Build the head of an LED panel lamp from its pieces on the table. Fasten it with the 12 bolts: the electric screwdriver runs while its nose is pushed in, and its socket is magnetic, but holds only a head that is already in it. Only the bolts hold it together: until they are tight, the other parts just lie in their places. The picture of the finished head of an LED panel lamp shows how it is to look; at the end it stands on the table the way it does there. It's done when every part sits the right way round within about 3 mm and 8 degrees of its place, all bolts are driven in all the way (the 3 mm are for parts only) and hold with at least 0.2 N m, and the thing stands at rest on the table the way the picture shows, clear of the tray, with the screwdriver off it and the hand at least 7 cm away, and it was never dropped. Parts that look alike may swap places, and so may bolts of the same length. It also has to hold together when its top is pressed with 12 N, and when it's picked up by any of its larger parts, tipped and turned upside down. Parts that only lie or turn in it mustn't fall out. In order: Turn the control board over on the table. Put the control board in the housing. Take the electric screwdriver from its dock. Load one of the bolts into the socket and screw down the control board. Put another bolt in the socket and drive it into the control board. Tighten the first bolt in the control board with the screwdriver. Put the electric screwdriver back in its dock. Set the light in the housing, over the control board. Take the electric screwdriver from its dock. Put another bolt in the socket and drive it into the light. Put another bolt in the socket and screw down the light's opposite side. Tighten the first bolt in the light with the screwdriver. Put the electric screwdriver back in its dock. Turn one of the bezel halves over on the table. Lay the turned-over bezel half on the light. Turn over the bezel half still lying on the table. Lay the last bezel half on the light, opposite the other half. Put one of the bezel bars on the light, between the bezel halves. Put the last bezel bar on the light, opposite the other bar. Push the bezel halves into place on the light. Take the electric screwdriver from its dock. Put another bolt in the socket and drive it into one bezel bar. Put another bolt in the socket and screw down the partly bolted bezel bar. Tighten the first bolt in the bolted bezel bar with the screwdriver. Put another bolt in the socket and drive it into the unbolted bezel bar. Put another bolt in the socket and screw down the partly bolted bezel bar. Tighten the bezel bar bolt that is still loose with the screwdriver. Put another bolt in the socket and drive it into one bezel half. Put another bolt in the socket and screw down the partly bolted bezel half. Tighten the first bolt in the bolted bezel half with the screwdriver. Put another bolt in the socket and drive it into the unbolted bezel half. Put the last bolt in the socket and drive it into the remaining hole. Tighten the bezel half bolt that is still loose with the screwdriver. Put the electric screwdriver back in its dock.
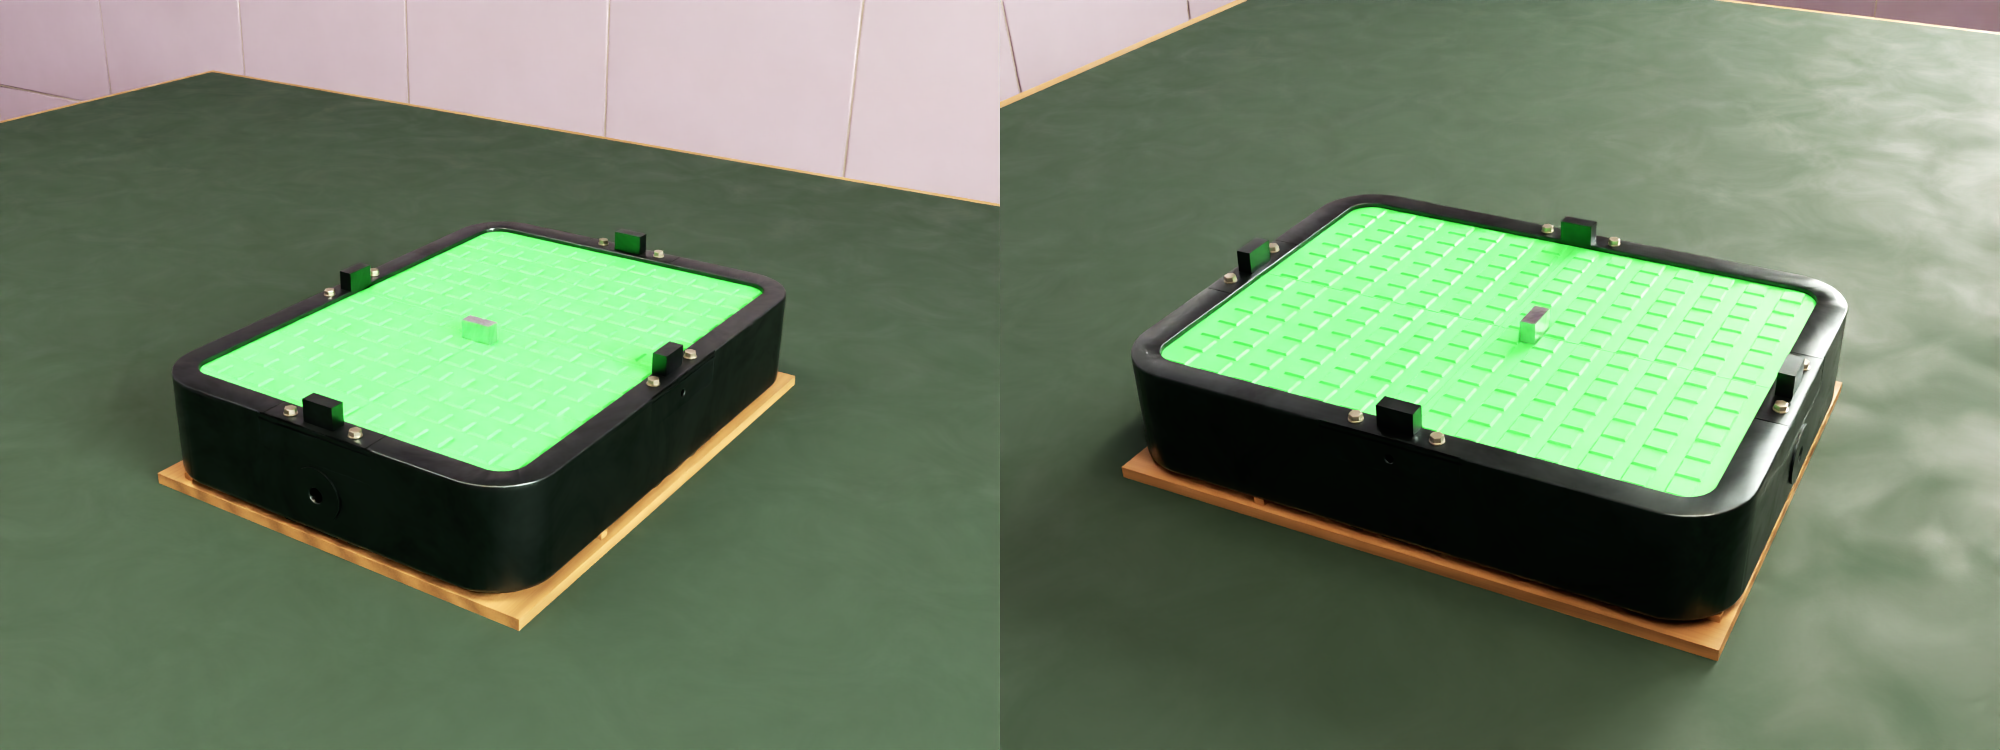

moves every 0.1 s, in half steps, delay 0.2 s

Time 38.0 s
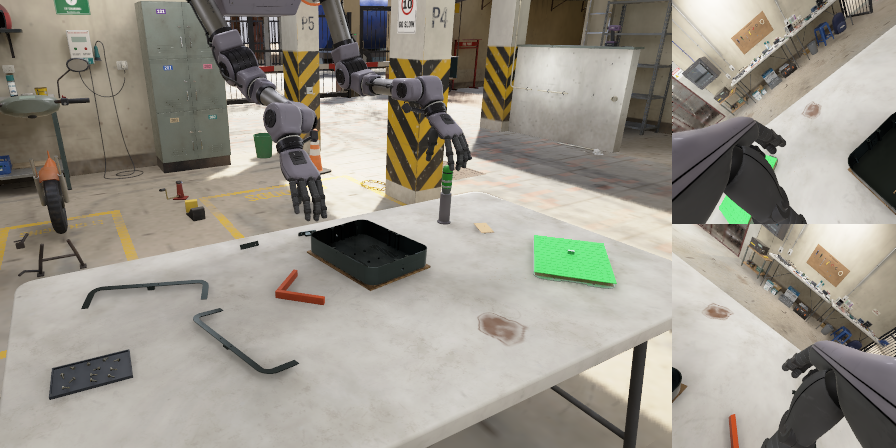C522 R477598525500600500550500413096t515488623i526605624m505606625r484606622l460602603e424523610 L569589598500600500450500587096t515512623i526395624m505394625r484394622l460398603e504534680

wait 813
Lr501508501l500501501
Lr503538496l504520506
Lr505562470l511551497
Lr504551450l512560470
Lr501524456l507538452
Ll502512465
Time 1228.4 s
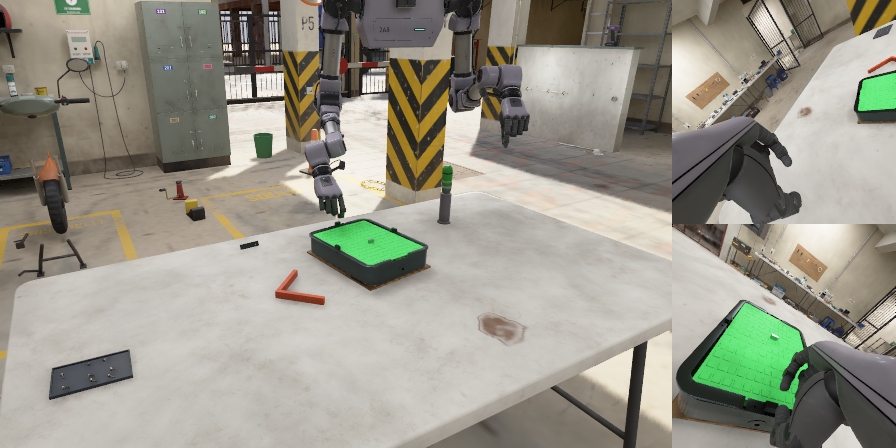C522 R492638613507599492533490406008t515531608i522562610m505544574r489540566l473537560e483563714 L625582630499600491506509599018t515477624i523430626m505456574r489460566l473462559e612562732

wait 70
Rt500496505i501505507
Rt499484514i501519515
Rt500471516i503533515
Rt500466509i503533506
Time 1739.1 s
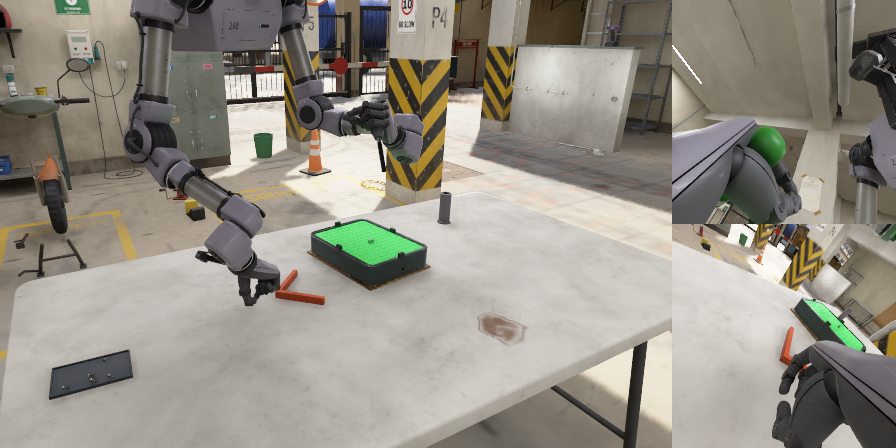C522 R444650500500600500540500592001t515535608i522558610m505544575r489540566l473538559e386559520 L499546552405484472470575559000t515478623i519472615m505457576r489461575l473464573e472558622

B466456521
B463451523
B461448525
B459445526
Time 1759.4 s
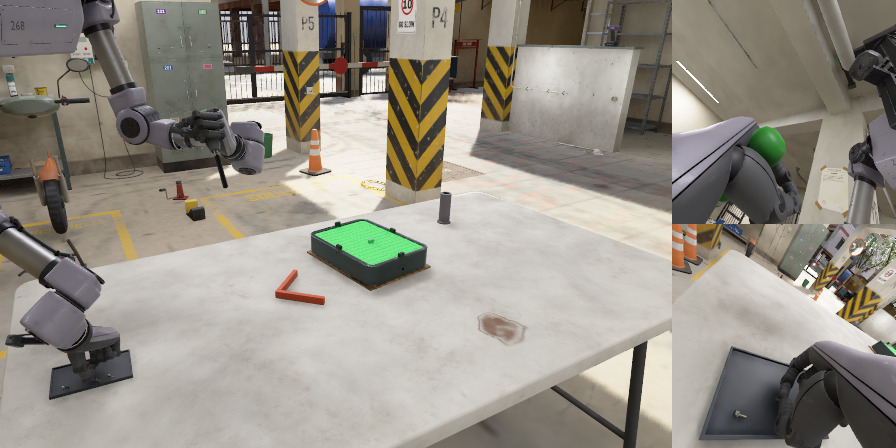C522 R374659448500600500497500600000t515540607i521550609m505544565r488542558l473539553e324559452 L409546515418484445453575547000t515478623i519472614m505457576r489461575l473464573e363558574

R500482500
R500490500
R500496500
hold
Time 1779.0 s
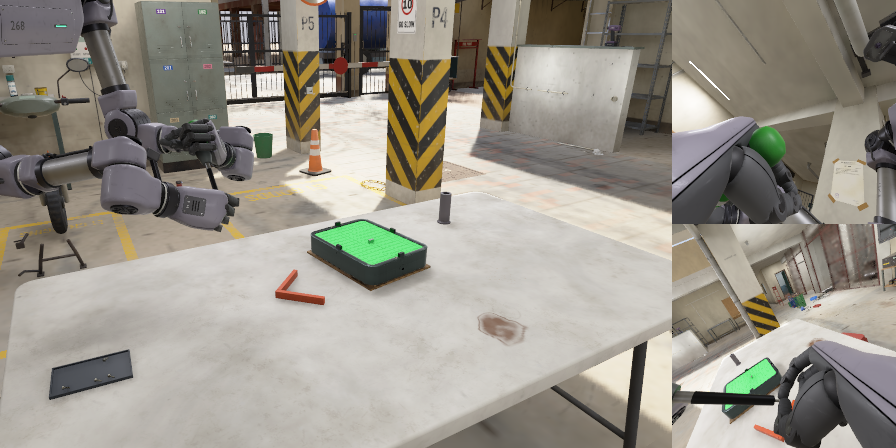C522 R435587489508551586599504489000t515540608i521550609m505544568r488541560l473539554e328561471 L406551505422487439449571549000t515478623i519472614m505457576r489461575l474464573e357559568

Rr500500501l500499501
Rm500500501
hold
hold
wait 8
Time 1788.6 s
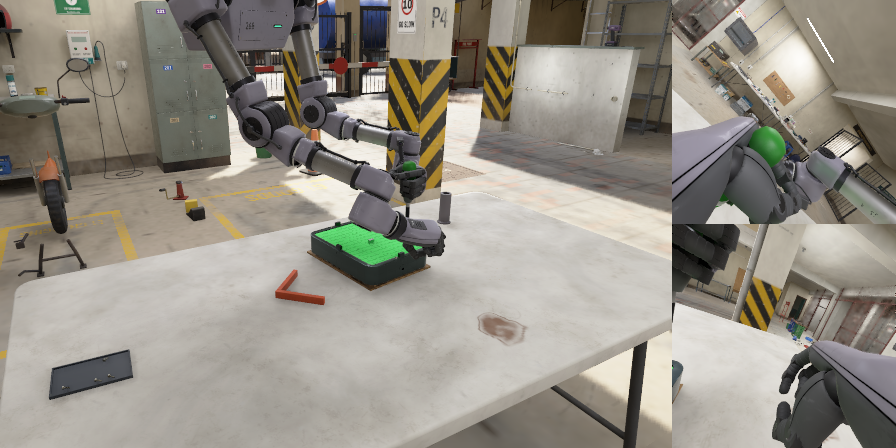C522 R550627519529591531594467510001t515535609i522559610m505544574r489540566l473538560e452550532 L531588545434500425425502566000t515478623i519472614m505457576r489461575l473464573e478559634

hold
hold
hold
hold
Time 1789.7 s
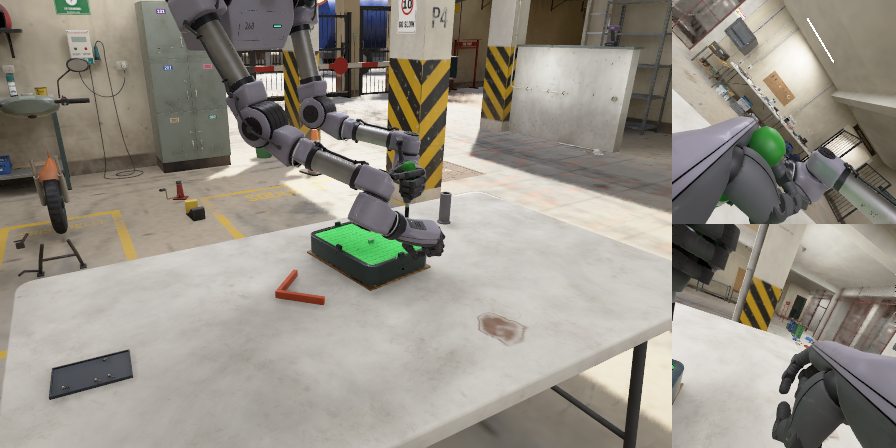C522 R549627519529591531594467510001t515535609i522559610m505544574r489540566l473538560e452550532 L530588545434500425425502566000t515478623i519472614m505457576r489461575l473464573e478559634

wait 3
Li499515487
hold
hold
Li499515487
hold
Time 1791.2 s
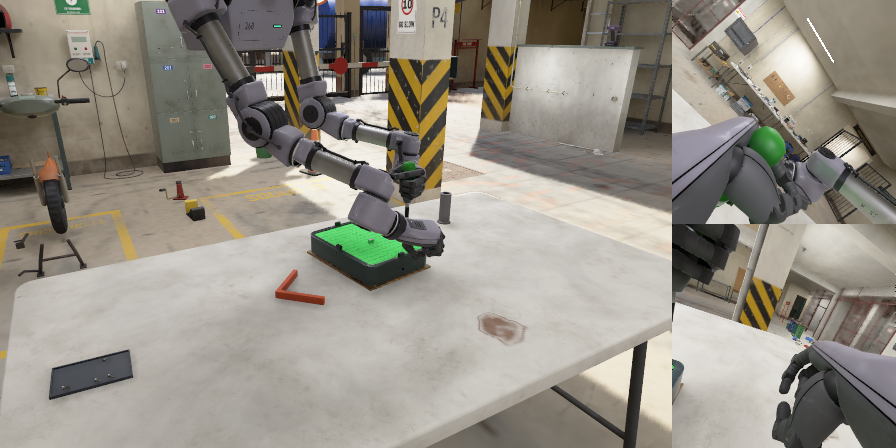C522 R549627519529591531594467510001t515535609i522559610m505544574r489540566l473538560e452550532 L530588545434500425425502566000t515478623i519472615m505457576r489461575l473464573e478559634

hold
hold
hold
hold
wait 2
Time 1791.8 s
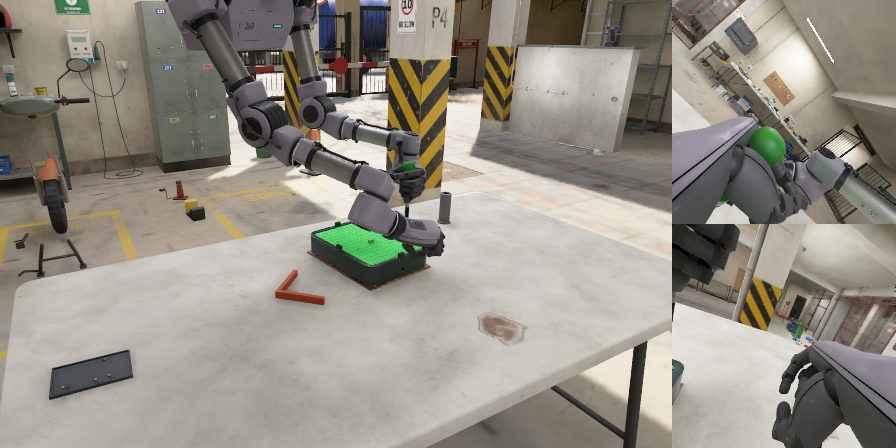C522 R549627519529591531594467510001t515535609i522559610m505544574r489540566l473538560e452550532 L530588545434500425425502566000t515478623i519472615m505457576r489461575l473464573e478559634

hold
hold
hold
hold
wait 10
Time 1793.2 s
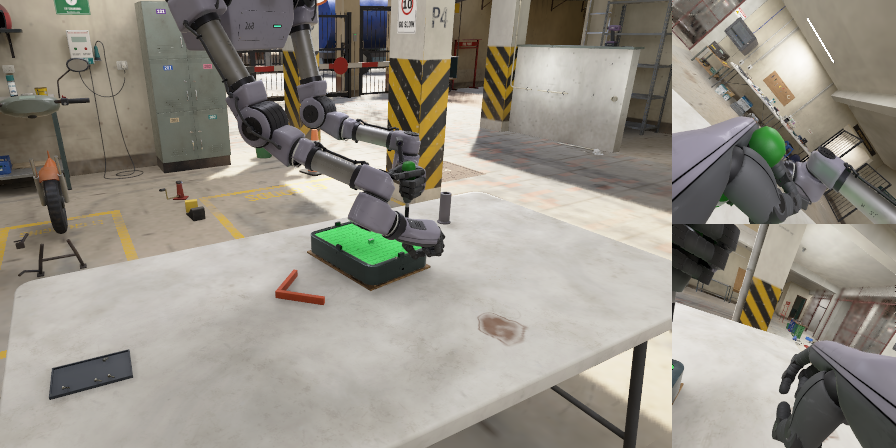C522 R549627519529591531594467510001t515535609i522559610m505544574r489540566l473538560e452550532 L530588545434500425425502566000t515478623i519472614m505457576r489461575l473464573e478559634

hold
hold
hold
hold
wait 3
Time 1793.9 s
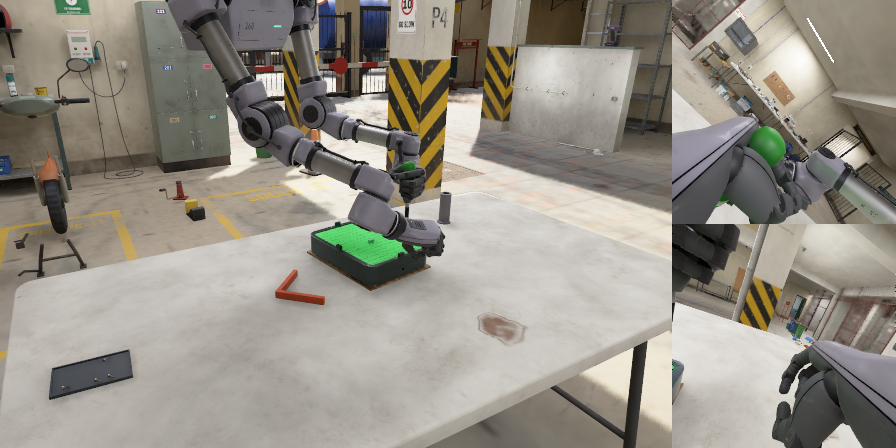C522 R549627519529591531594467510001t515535609i522559610m505544574r489540566l473538560e452550532 L530588545434500425425502566000t515478623i519472614m505457576r489461575l473464573e478559634

hold
hold
hold
hold
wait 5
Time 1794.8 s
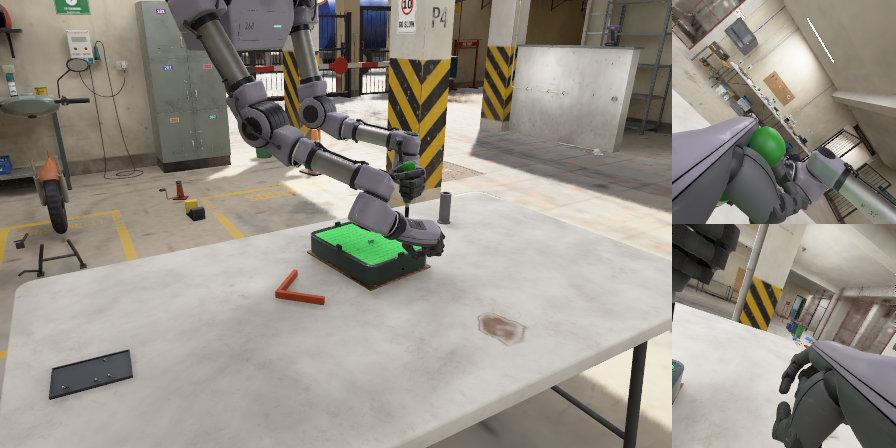C522 R549627519529591531594467510001t515535609i522559610m505544574r489540566l473538560e452550532 L530588545434500425425502566000t515478623i519472614m505457576r489461575l473464573e478559634

hold
hold
hold
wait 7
Li499515486
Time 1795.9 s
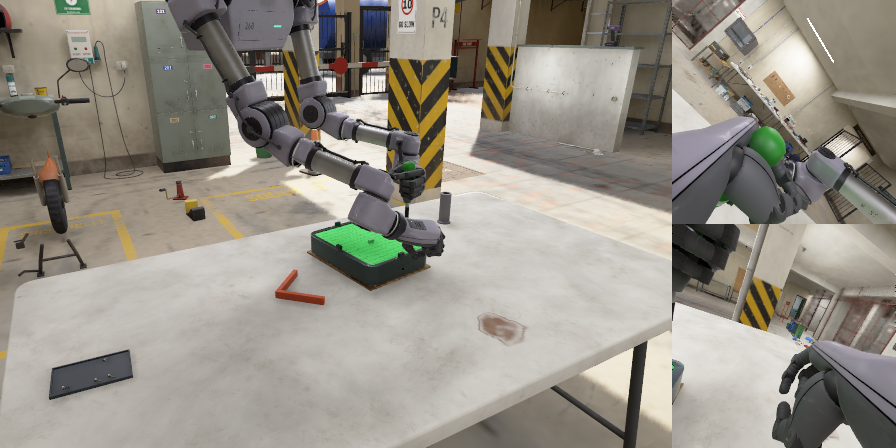C522 R549627519529591531594467510001t515535609i522559610m505544574r489540566l473538560e452550532 L530588545434500425425502566000t515478623i519472614m505457576r489461575l473464573e478559634

L502502500
L502508500
L504518501
L506528501
L506532499i499515487
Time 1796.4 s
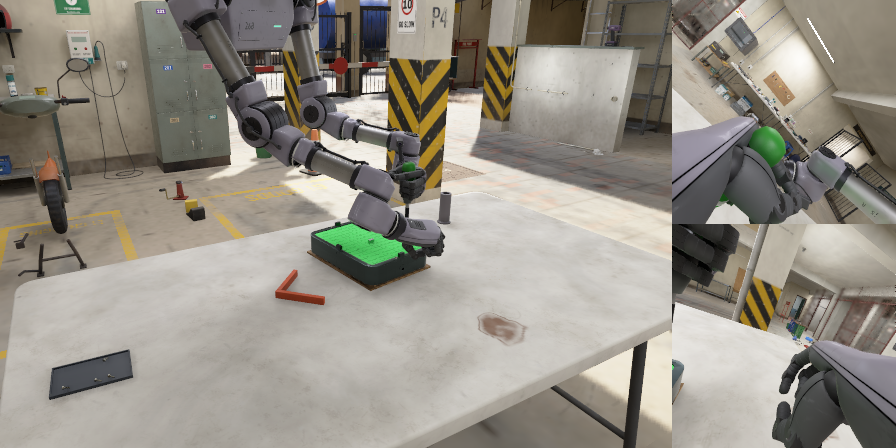C522 R549627519529591531594467510001t515535609i522559610m505544574r489540566l473538560e452550532 L530589545434500425425502566000t515478623i519472614m505457576r489461575l473464573e479559634

L504534499502502500500
L504528499
L502524500i499515487
L502516500
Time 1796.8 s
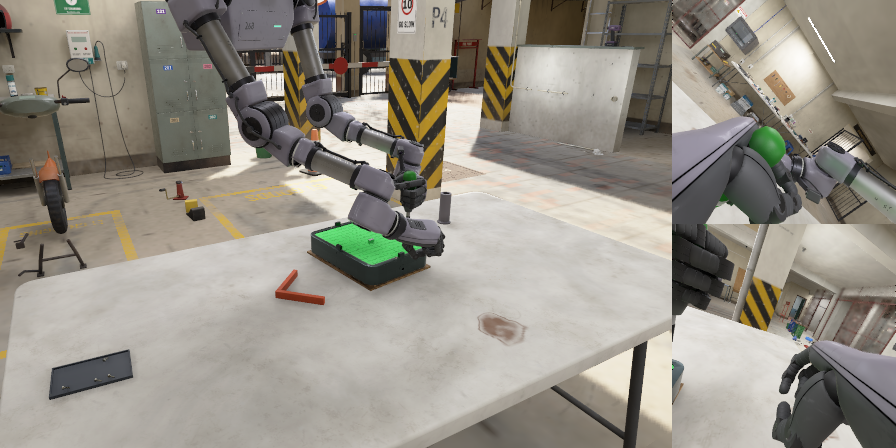C522 R549627519529591531594467510001t515535609i522559610m505544574r489540566l473538560e452550532 L531596545433500425425501567000t515478623i519472615m505457576r489461575l473464573e486557632

hold
hold
hold
hold
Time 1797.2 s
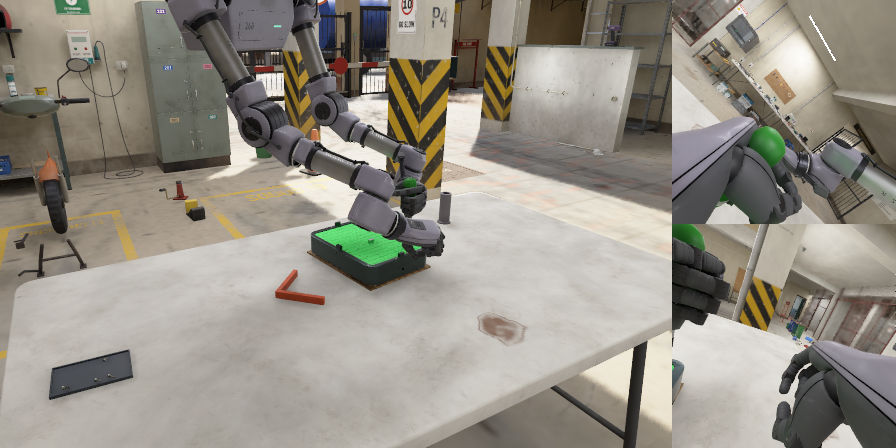C522 R549627519529591531594467510001t515535609i522559610m505544574r489540566l473538560e452550532 L532599545433500425425501567000t515478623i519472615m505457576r489461575l473464573e487556631

hold
hold
hold
hold
hold
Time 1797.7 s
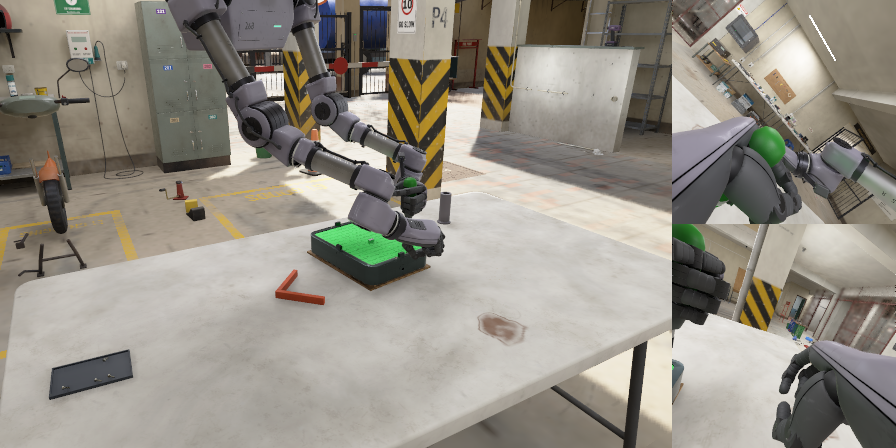C522 R549627519529591531594467510001t515535609i522559610m505544574r489540566l473538560e452550532 L532599546433500425425501567000t515478623i519472615m505457576r489461575l473464573e487556631

hold
hold
hold
hold
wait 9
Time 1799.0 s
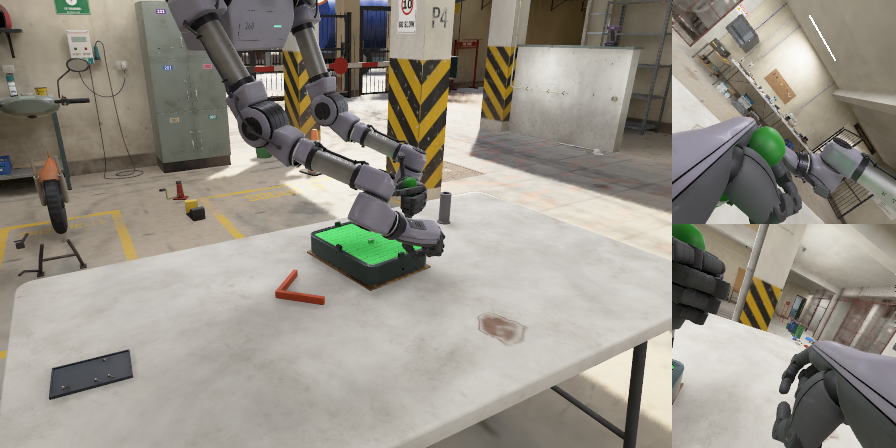C522 R549627519529591531594467510001t515535609i522559610m505544574r489540566l473538560e452550532 L532599545433500425425501567000t515478623i519472614m505457576r489461575l473464573e487556631

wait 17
B501499501
hold
hold
hold
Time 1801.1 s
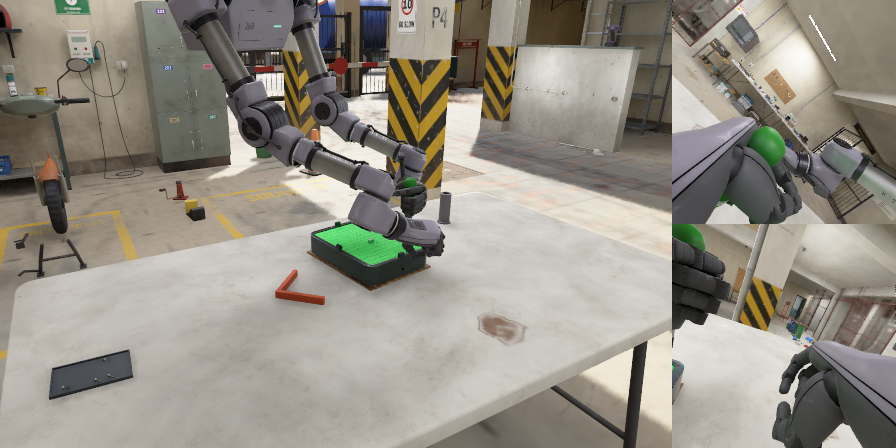C522 R549627519529591531594467510001t515535609i522559610m505544574r489540566l473538560e452550532 L532599545433500425425501567000t515478623i519472614m505457576r489461575l473464573e487556631

hold
hold
hold
hold
hold
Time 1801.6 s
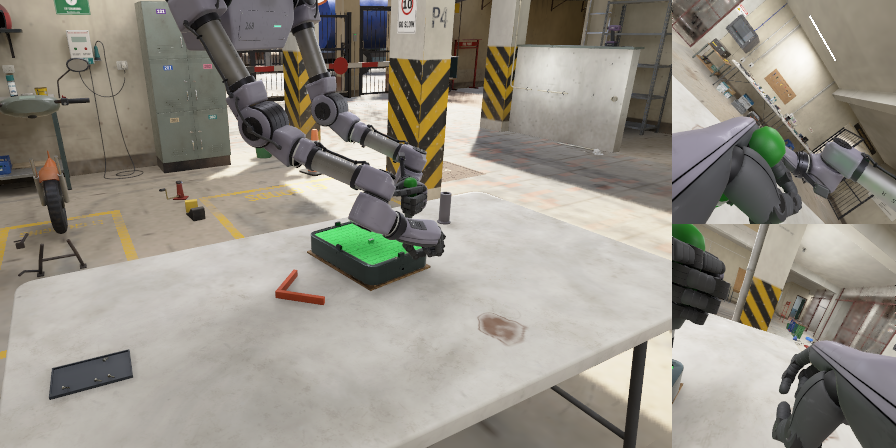C522 R549627519529591531594467510001t515535609i522559610m505544574r489540566l473538560e452550532 L532599545433500425425501566000t515478623i519472614m505457576r489461575l473464573e487556631

hold
hold
hold
hold
Li499515486
hold
hold
hold
hold
Li499515487
hold
hold
Li499515487
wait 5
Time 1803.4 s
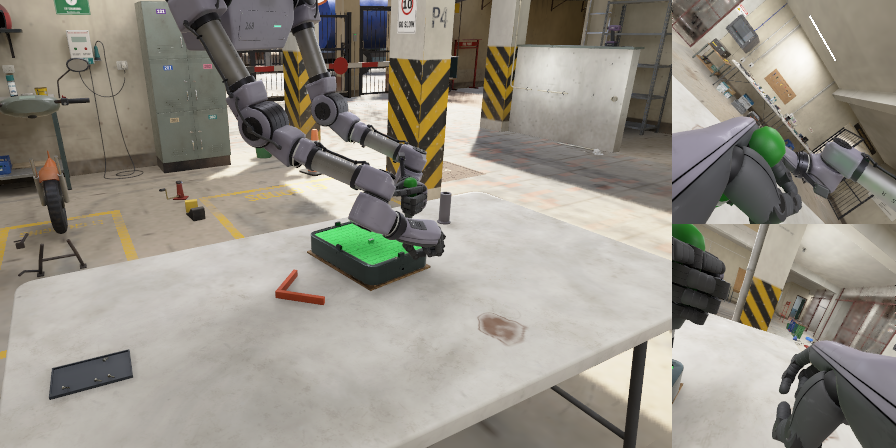C522 R549627519529591531594467510001t515535609i522559610m505544574r489540566l473538560e452550532 L532599545433500425425501566000t515478623i519472615m505457576r489461575l473464573e487556631

hold
hold
hold
hold
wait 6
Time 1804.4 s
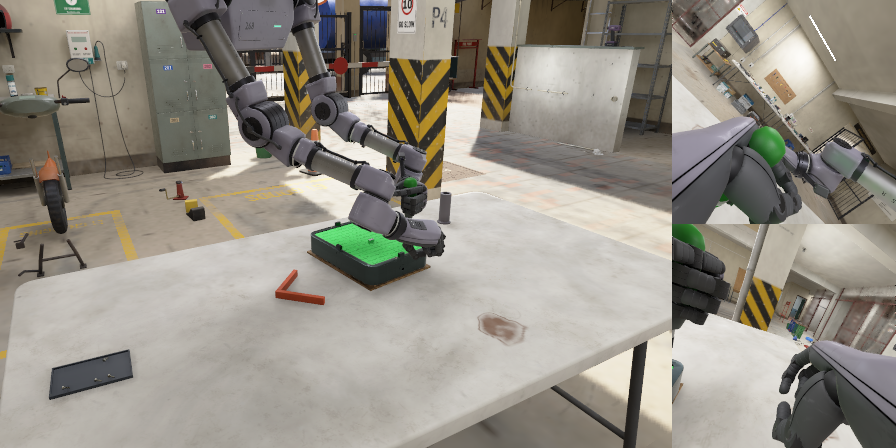C522 R549627519529591531594467510001t515535609i522559610m505544574r489540566l473538560e452550532 L532599545433500425425501566000t515478623i519472614m505457576r489461575l473464573e487556631

hold
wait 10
R500504500 L500502500
R500508500e500508500 L500508500e500508500
R500510500e498514501 L500510500e500514500
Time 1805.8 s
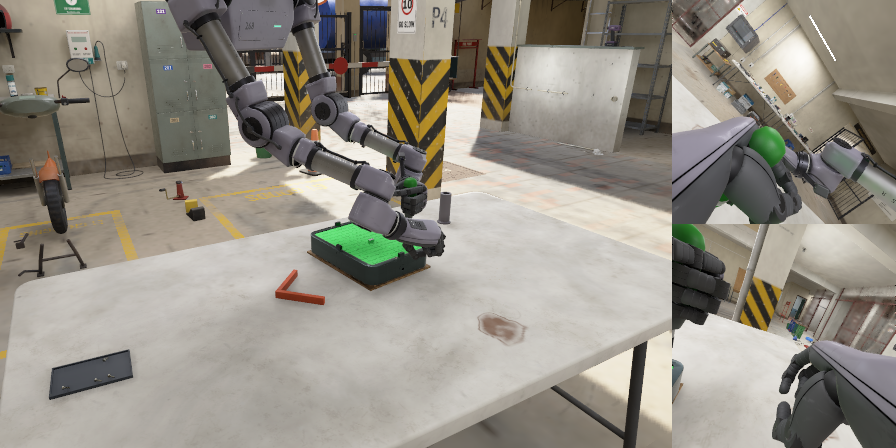C522 R549627519529591531594467510001t515535609i522559610m505544574r489540566l473538560e452550532 L532599545433500425425501566000t515478623i519472614m505457576r489461575l473464573e487556631

R500508500 L500508500
hold
L502500499
hold
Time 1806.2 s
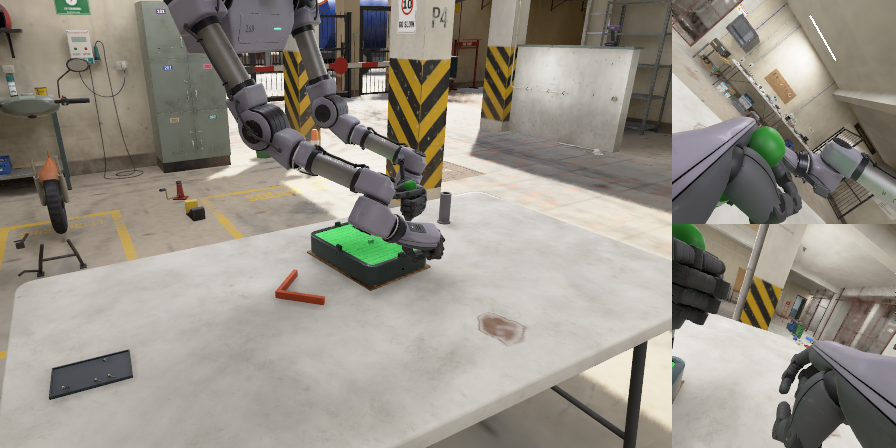C522 R549629519529591531594467510001t515535609i522559610m505544574r489540566l473538560e452552532 L531601545433500425425501567000t515478623i519472614m505457576r489461575l473464573e487558631

hold
hold
hold
hold
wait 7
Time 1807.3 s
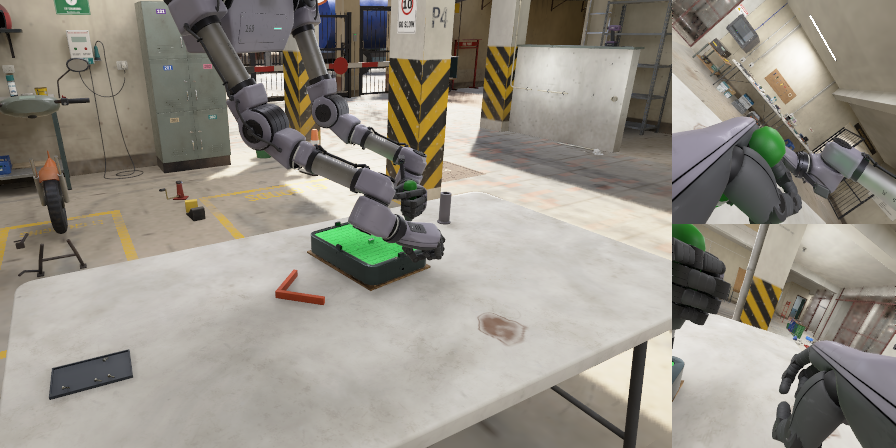C522 R549629519529591531594467510001t515535609i522559610m505544574r489540566l473538560e452552532 L532601545433500425425501567000t515478623i519472614m505457576r489461575l473464573e488558631

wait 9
Li499515486
hold
hold
B500499501
Li499515487 B500498503
B500497504
hold
Li499515487
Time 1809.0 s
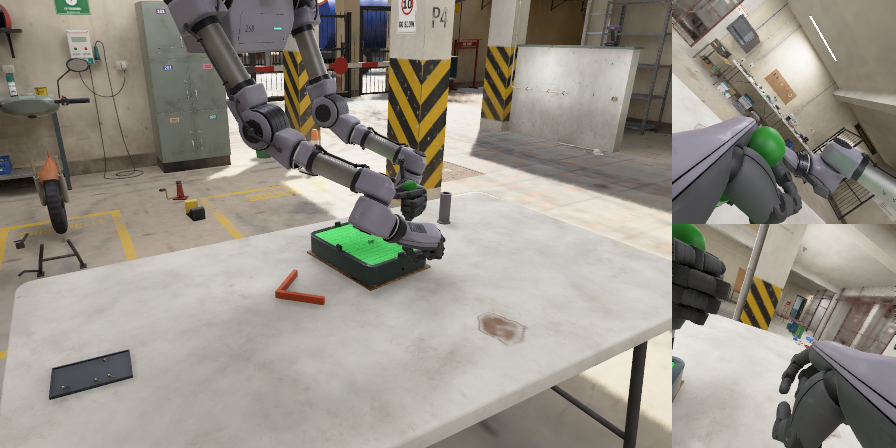C522 R550629519529591531594467510001t515535609i522559610m505544574r489540566l473538560e452552531 L532601545434500425425501566000t515478623i519472614m505457576r489461575l473464573e487558631

hold
hold
hold
hold
